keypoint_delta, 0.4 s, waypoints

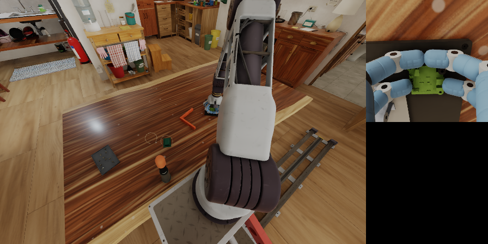R 208 625 623, 0 100 0, -99 0 16, 0, tips 18 -9 130, 18 5 130, -18 25 131, -18 -25 130. Base. Head -34 50. Camera 1398, 0 77 64, 100 0 0

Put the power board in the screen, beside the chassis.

R500500500547500493453500507t500478500i500527500m500507500r500493500 B500500500
